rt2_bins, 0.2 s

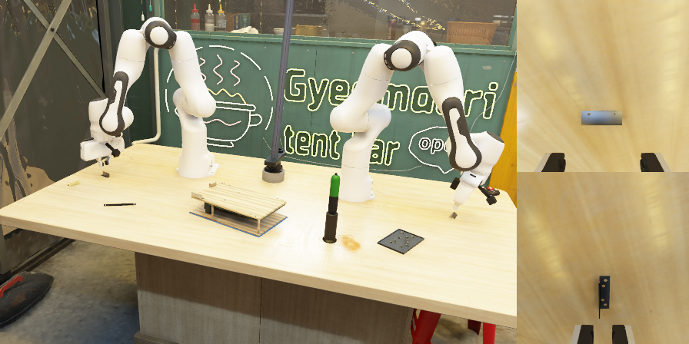R 244 -711 63, 0 0 -100, 94 -34 0, 16. L 128 758 61, -8 -25 -96, 95 -30 0, 64. Camera 1814 463 717, -90 -27 -34, -29 96 3

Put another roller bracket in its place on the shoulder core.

0 128 128 128 128 128 128 205 128 128 126 128 128 128 51
